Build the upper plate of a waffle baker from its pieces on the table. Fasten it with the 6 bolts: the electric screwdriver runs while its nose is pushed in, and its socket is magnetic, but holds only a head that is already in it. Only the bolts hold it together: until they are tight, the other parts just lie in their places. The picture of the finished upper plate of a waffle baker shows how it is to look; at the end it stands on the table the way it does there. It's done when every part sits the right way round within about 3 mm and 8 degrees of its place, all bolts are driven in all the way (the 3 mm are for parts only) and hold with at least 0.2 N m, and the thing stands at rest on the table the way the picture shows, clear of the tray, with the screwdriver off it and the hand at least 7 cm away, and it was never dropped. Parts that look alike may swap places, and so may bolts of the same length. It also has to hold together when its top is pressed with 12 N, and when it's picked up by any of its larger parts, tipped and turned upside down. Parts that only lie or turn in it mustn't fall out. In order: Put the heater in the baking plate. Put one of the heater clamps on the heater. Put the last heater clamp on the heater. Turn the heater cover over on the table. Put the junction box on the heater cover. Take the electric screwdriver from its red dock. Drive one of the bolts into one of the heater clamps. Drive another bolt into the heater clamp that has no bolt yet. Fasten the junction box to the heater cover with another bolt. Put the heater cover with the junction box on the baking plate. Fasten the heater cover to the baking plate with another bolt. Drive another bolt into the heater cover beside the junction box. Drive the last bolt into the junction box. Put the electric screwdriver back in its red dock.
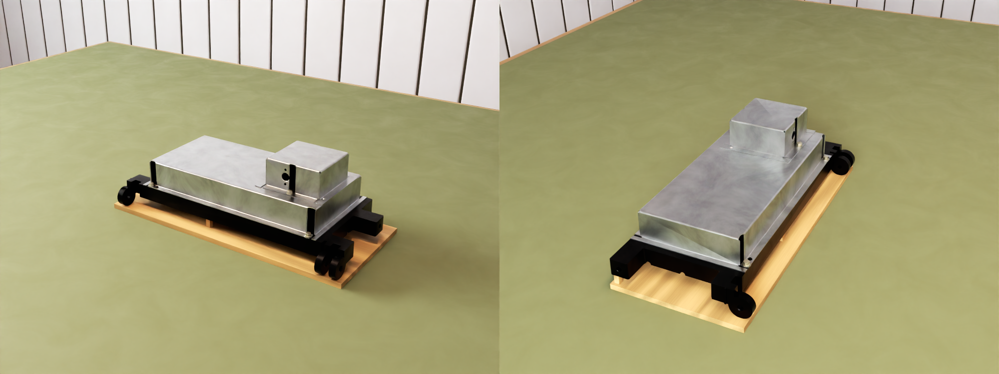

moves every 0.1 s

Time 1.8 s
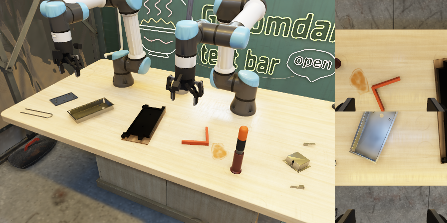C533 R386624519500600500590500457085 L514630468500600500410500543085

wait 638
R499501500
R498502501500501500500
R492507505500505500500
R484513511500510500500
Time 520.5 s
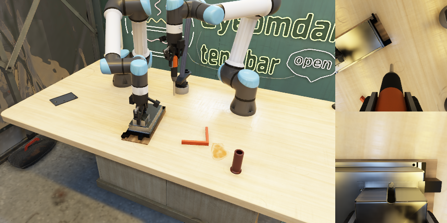C533 R465684515498600499472499404066 L506624552500600500571500570035

hold
hold
hold
hold
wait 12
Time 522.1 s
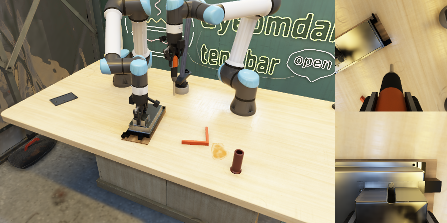C533 R465684515499600499472498404066 L506624552500600500571500570035

hold
hold
hold
hold
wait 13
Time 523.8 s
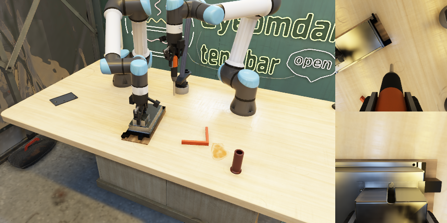C533 R465684515498600499472499404066 L506624552500600500571500570035

hold
hold
hold
hold
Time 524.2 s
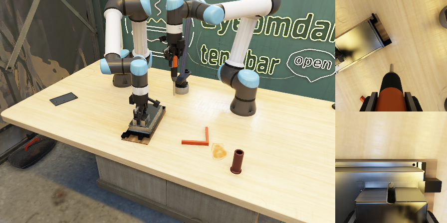C533 R465684515498600499472499404066 L506624552500600500571500570035

hold
hold
hold
hold
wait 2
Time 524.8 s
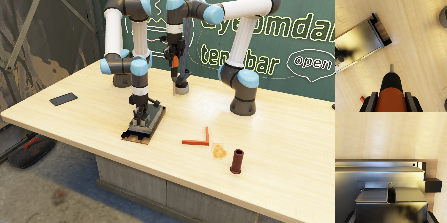C533 R465684515498600499472499404066 L506624552500600500571500570035

hold
hold
hold
hold
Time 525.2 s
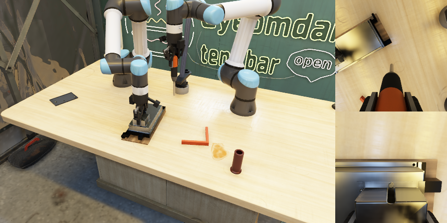C533 R465684515498600499472499404066 L506624552500600500571500570035

hold
hold
hold
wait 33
R501501501501500500516
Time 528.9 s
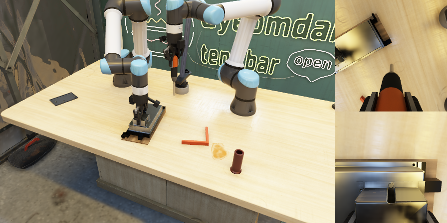C533 R464684515498600499472499404066 L506624552500600500571500570035

hold
hold
hold
hold
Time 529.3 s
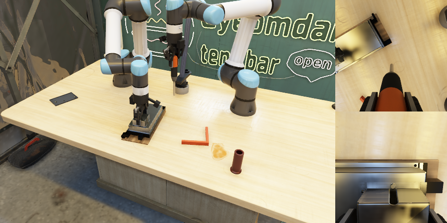C533 R465684515498600500472499404082 L506624552500600500571500570035

hold
R500498499
R499494499
R498488500
R496481502
